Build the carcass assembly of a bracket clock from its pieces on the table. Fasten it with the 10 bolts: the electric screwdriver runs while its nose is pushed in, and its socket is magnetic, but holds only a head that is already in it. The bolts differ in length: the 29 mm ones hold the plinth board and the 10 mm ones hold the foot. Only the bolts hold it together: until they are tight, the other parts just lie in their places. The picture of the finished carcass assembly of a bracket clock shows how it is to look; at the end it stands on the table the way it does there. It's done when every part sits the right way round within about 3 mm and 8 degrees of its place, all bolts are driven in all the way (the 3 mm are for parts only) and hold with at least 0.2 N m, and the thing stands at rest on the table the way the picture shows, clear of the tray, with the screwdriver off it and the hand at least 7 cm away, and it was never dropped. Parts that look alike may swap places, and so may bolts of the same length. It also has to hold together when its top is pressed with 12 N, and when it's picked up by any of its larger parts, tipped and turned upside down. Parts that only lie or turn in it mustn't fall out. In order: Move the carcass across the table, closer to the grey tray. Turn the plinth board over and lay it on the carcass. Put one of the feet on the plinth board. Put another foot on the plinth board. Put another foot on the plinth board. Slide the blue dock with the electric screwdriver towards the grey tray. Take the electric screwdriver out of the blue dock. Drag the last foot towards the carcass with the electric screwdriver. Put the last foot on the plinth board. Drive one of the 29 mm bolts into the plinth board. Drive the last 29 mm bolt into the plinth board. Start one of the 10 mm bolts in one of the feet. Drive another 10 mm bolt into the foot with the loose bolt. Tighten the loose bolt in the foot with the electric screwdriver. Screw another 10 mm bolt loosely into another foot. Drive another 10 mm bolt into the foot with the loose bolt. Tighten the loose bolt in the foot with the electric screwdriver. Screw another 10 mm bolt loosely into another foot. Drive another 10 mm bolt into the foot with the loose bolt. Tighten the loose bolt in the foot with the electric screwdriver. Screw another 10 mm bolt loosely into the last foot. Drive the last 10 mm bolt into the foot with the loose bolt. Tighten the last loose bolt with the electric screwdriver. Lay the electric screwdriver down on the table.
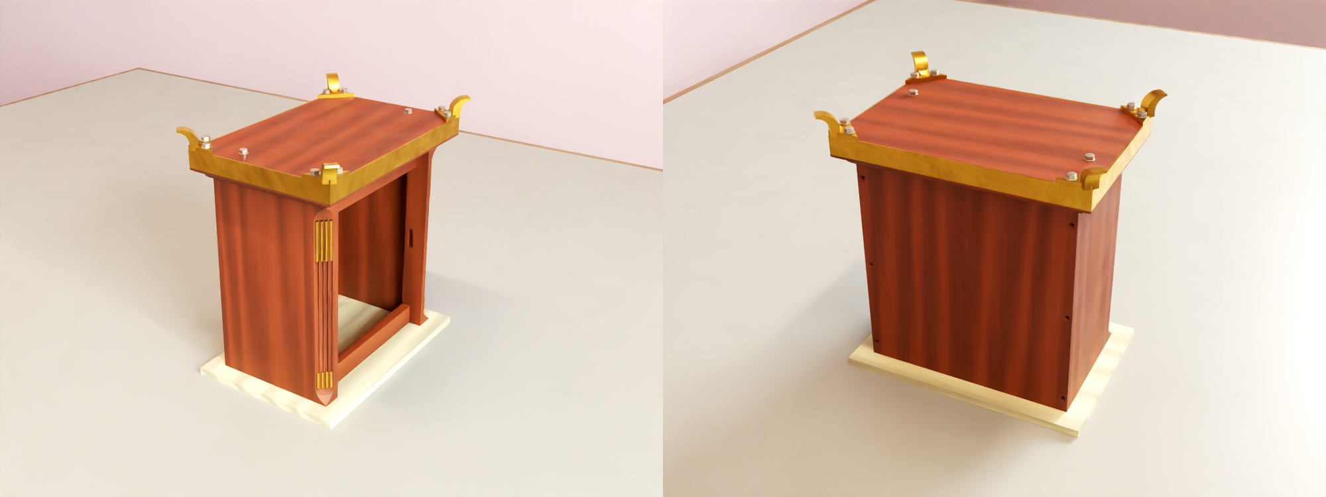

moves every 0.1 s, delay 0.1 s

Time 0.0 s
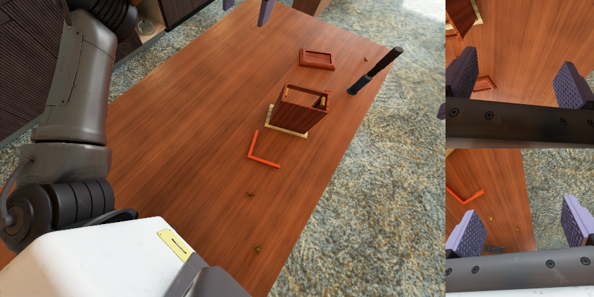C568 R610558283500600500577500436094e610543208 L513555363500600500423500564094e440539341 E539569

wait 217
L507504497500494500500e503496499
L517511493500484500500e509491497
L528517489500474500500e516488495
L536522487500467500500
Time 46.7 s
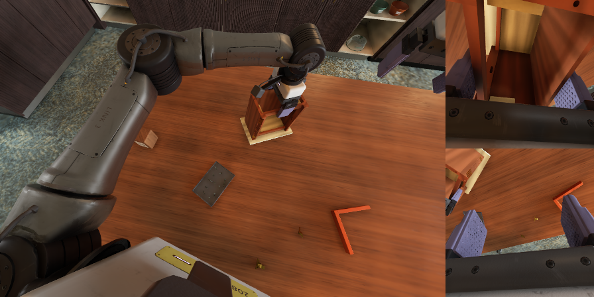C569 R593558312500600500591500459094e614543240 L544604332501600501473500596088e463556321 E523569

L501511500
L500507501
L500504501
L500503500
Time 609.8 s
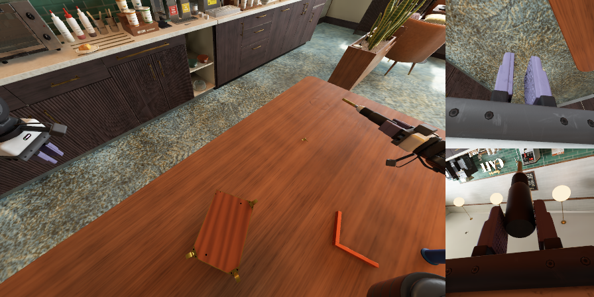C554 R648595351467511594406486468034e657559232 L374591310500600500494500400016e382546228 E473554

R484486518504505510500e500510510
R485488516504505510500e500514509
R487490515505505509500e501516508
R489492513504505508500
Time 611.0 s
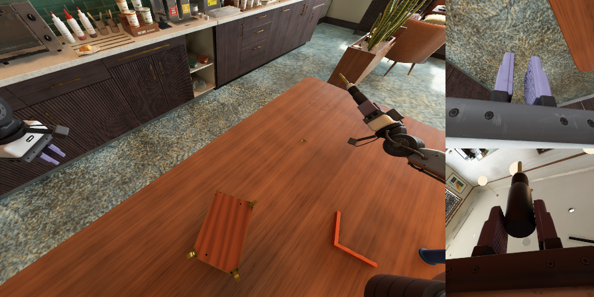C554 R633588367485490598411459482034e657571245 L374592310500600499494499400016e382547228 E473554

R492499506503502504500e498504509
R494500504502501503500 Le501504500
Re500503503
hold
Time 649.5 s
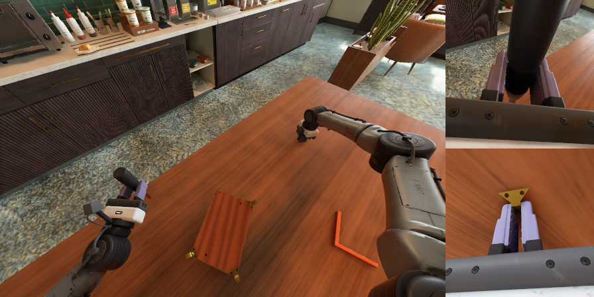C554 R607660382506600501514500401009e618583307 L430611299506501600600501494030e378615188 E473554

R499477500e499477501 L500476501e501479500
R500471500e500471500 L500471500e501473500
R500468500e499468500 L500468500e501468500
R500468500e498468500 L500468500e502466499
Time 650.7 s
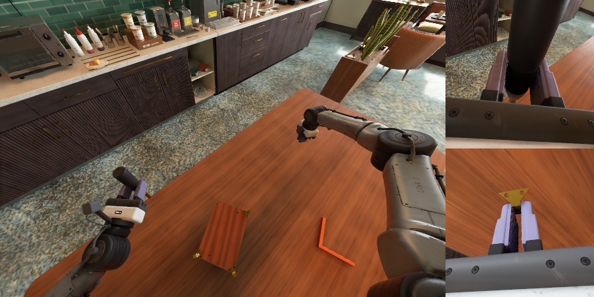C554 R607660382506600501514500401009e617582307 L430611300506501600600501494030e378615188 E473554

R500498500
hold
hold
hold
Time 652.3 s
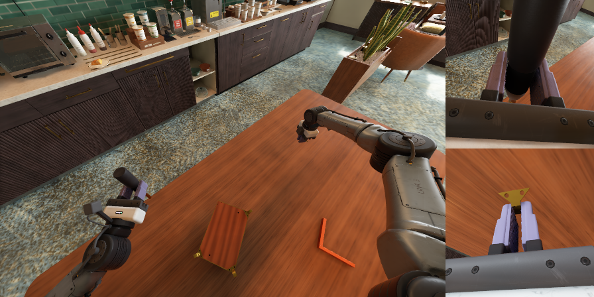C554 R608660382506600501514500401009e618582307 L430612300506501600600500494030e378616188 E473554

B500500558
B500500556
B500500546
B500500529
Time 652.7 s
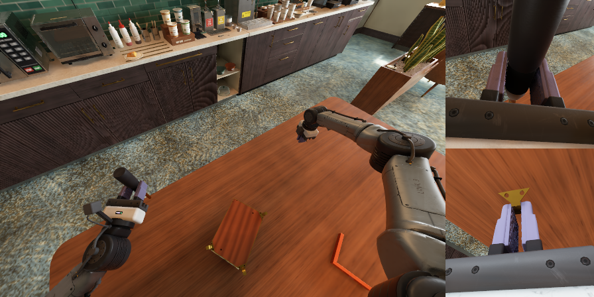C554 R607660382506600501514500401009e618583307 L430611299506501600600501494030e378615188 E473554

B498500511
B492500501
B481500498
B469499499
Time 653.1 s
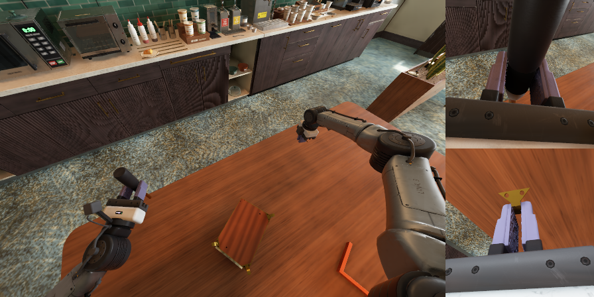C554 R607660382506600501514500401009e618583307 L430611300506501600600501494030e379616188 E473554

L501501496500499500500 B458498500
B449498500
L501500499 B442498500
B436498500
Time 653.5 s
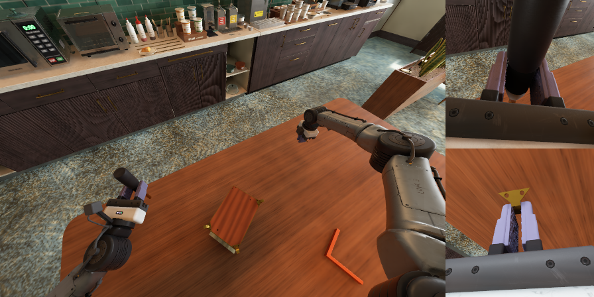C554 R607660382506600501514500401009e618583307 L430611299506501600600501494030e379616188 E473554

B433498501
B432497500
B433497500
B437498500
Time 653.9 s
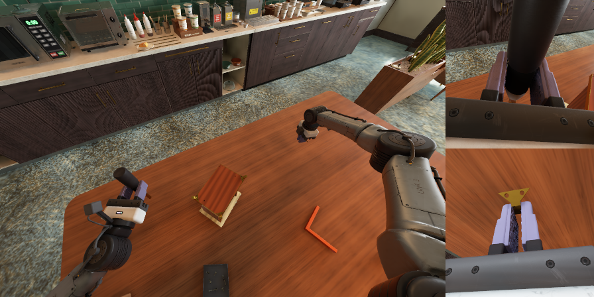C554 R607660381506600501514500401009e618582307 L430612299506501600600501494030e379616188 E473554

B442498500
B449498500
B457499500
B467499500
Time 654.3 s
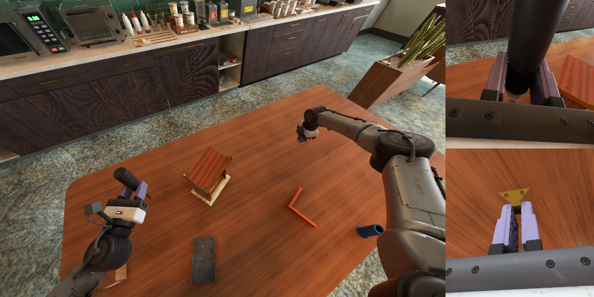C554 R607661381506600501514500401009e618582307 L430612299505501600600501494030e379616188 E473554

B479499500
B490500500
hold
hold
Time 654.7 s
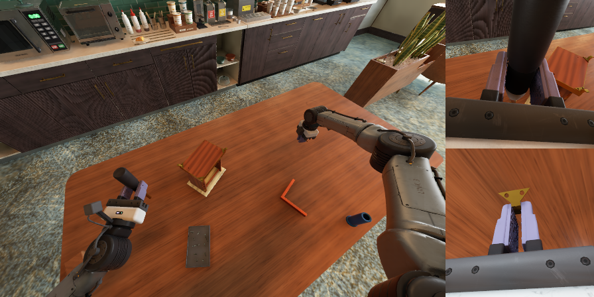C554 R607660381506600501514500401009e618582307 L430612299505501600600500495030e378616188 E473554

hold
hold
hold
hold
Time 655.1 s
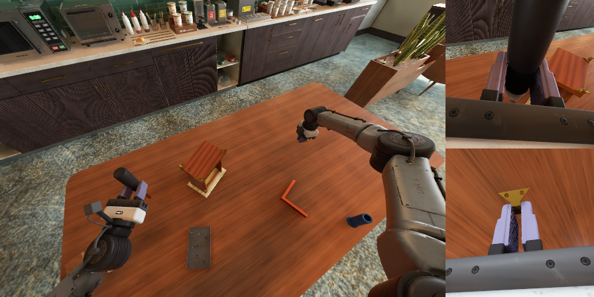C554 R607660382506600501514500401009e618583307 L430611299506501600600501494030e379616188 E473554

hold
hold
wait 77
R497500501
R490500502500499501500
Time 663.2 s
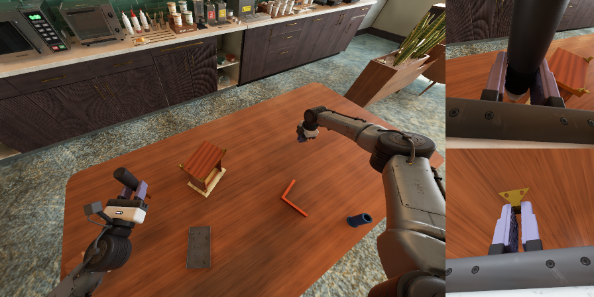C554 R607660382506600501514500401009e618583307 L430611299506501600600501494030e379616188 E473554

R479501503500497503500
R466501505499496505500
R451500505498496507500e481500512
R433497505498495510500
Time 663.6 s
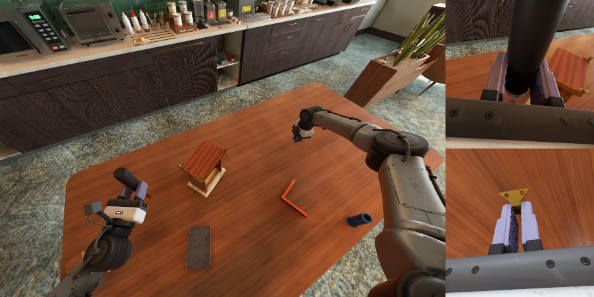C554 R599661383502600501517500402009e615583309 L430612299505501600600501494030e379616188 E473554

R414491502497496515500e473497516
R400484495496498519500e472493516
R394474488495502523500e476489513
R397466481495507526500e484486508
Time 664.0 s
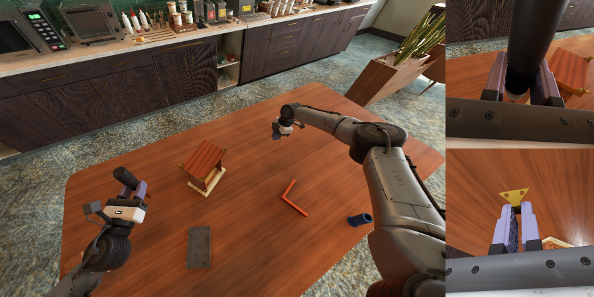C554 R565656383482598496522500403009e604581315 L430611299505501600600501495030e378615188 E473554

R409463477495510527500e494484504
R424462475496512526500e501481502
R439465476497513524500e506481499
R451466478499513522500e507478498
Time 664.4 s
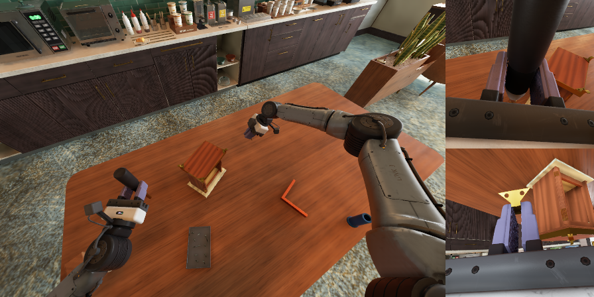C554 R526642375447585495510501400009e600575318 L430611299506501600600501494030e379616188 E473554

R459469479499513520500e506478498
R466471480500512519500e505478498 Le500501500
R470472480501512519500e504479498
R473472480502512518500e504483497 Le498502502
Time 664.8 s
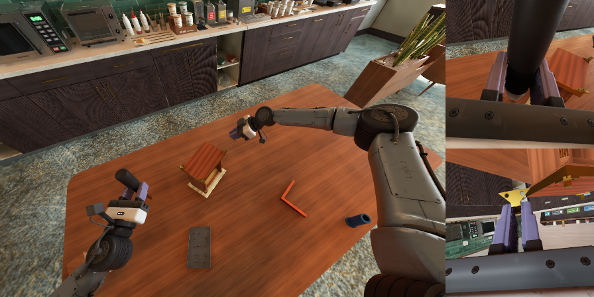C554 R507630366425565507491500400009e602567317 L430613299506501600600501494030e379617188 E473554

R475471480503512517500
R478474478504512516500
R479470477505513517500e511511496
R482472476505512516500
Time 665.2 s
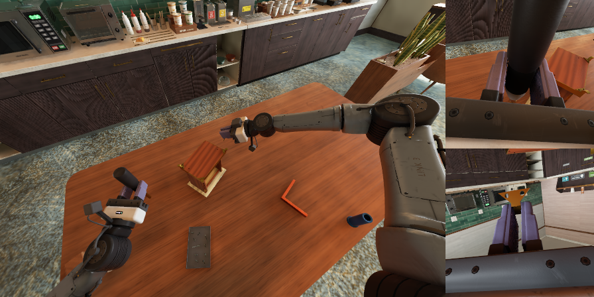C554 R496617357413544524474500404009e604562316 L430611299506501600600501494030e378616188 E473554

R486474477505511515500e510526496
R489478478505509513500e508530496
R493482481504507510500e506528496 Le500500500
R495482483505506509500
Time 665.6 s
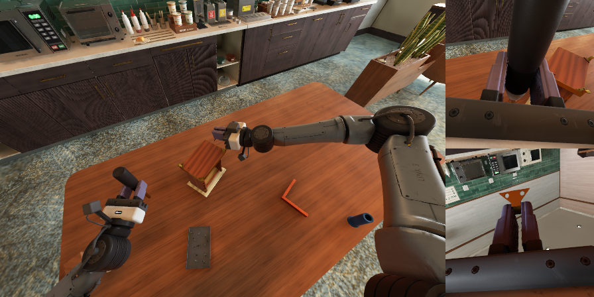C554 R490604347412523541458500409009e608569315 L430610299505501600600501495030e378615189 E473554

R496484483505507509500
R497488481504506508500
R498487482504505507500
R499490485504504506500
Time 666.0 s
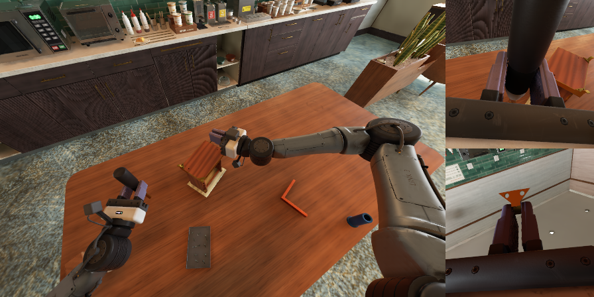C554 R488599340414510550450500414009e608577314 L430611299506501600600501494030e379616188 E473554

R500492488503504505500
R500495491502503504500
R500497494
R500498497501501501500
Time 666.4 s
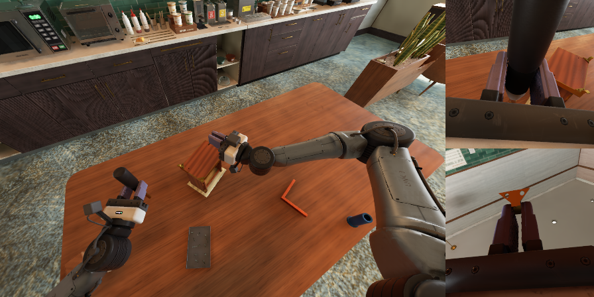C554 R488595334417501555445500417009e607580314 L430611299506501600600501494030e379616188 E473554

hold
hold
hold
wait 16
R499504501
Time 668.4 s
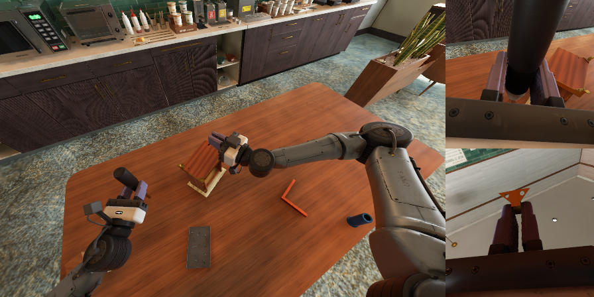C554 R488595333417500556444500417009e607581314 L430611299506501600600501494030e379616188 E473554

R495515504
R491527506
R487534507
R487538508
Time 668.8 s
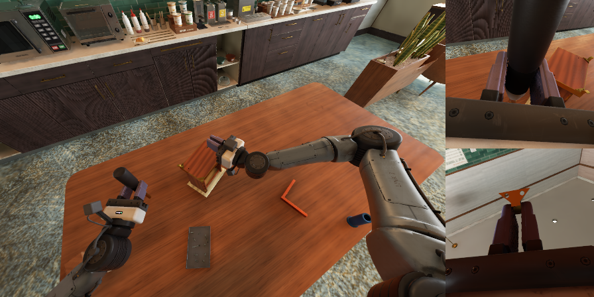C554 R485603335417500556444500417009e605585314 L430611299505501600600501495030e379616188 E473554

R487539509500499500500
R488538508
R490533506
R493529504e489515498
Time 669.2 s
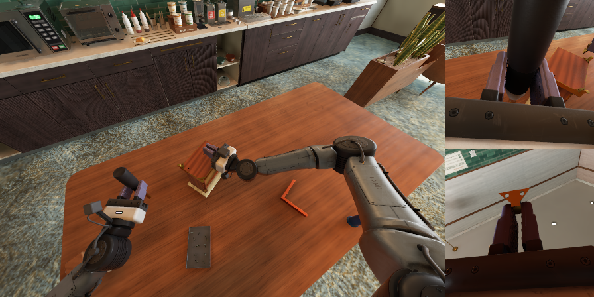C554 R480619339416500555445500416009e598596314 L430611299505501600600501495030e379616188 E473554

R497525503
R499522502
R500518501
R500513500
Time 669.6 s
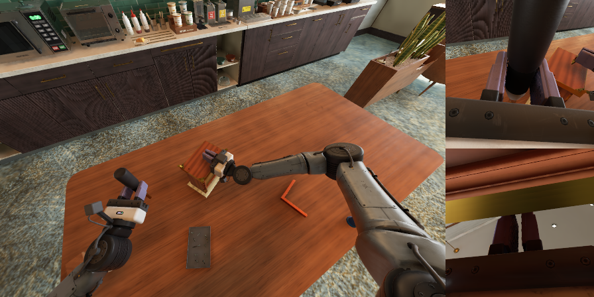C554 R479630340417500555445500417009e595603313 L430612299506501600600501494030e379616188 E473554

R500509500
R500505500
R500503501
hold
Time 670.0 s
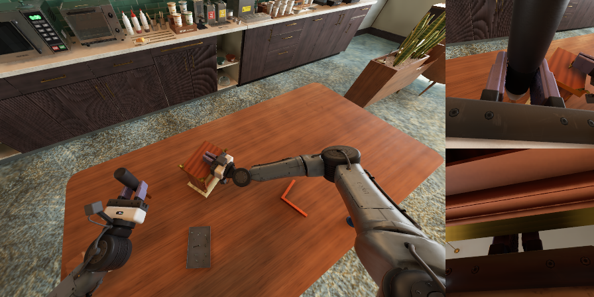C554 R479633340416500555445500416009e594605312 L430612299506501600600501494030e379616188 E473554

hold
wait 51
R500502500499500500527
hold
hold
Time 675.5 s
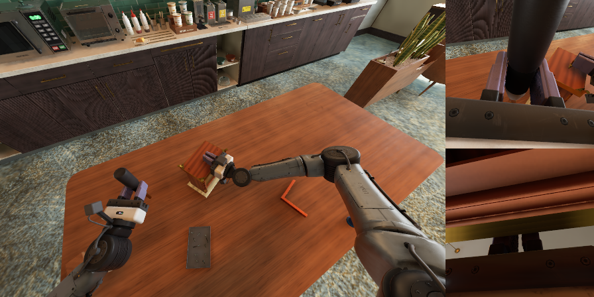C554 R479633340416500555445499416010e594605312 L430612299506501600600501494030e379616188 E473554

R500500500
hold
hold
R500497500
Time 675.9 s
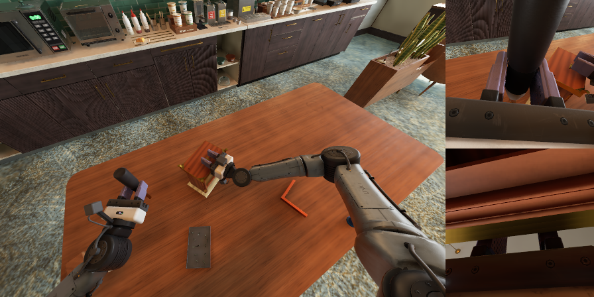C554 R479633340416500555445499416036e594605312 L430612299506501600600501494030e379616188 E473554

R500488500
R501479500e504486505
R504473499
R508471496
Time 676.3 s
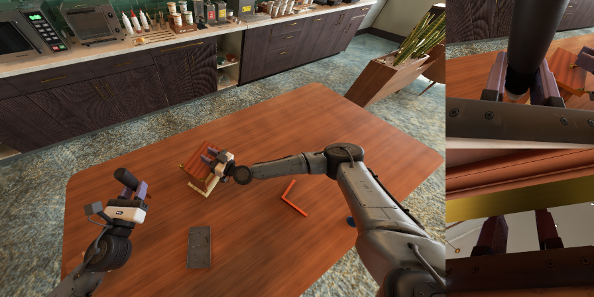C554 R479627340417500555445499417036e595602313 L430612299506501600600501494030e379616188 E473554

R511468493
R512467491
R511473493
R507482495e508486501
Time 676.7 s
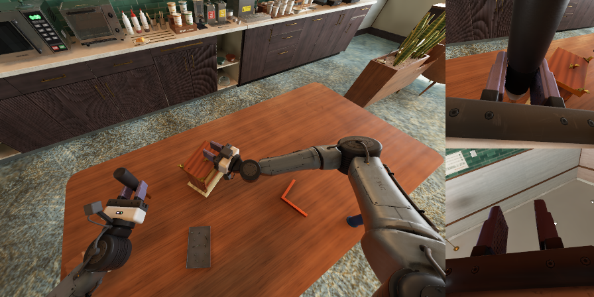C554 R484614336417500555445499417036e601595313 L430612299506501600600501494030e379616188 E473554

R503491498
hold
hold
hold
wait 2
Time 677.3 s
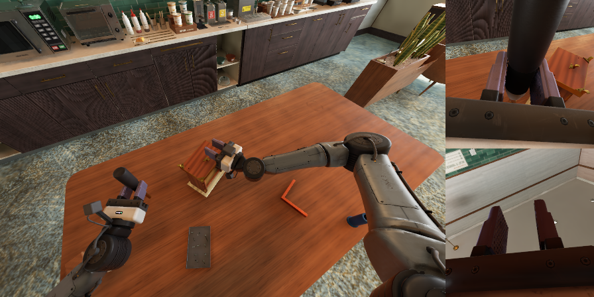C554 R485610336417500555445499417036e603591314 L430611299506501600600501494030e379616188 E473554

R499499499502500499500
R497499499503499498500
R496499498505497497500
R495498498507496496500
R494498497510496494500e498500501
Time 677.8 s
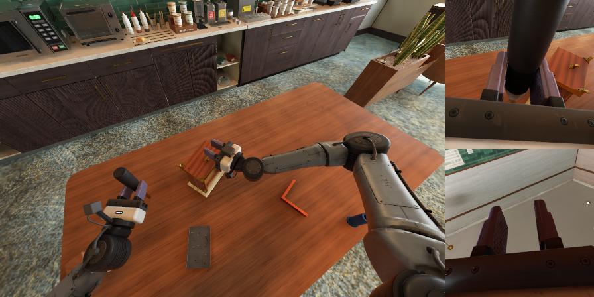C554 R484610335415500553447504416036e603590314 L430611299506501600600501494030e379616188 E473554

R492497496512495493500
R490498494514493493500e496500501
R489497494517492492500
R489498493519492491500e495499502
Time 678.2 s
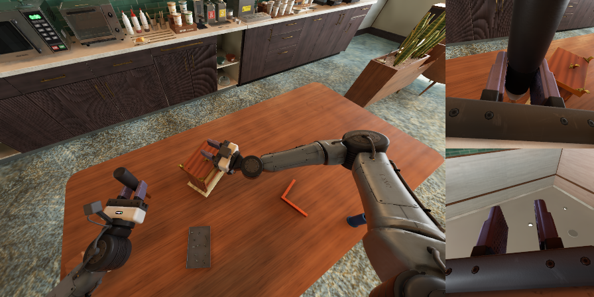C554 R481609333412499547455524414036e602590315 L430612299506501600600501494030e379616188 E473554

R489497492521492490500e495500503
R488497491523491490500
R488497490525489490500e494497503
R487497490528488489500e494497503
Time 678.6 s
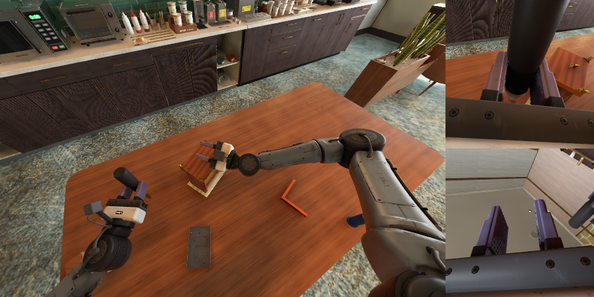C554 R476608330406500535470554422036e599589316 L430611299505501600600501494030e379616188 E473554

R487499489530488489500e493497503
R487500488532487490500e492496504
R488500488533486490500e492495504
R489502488535486490500e492495504
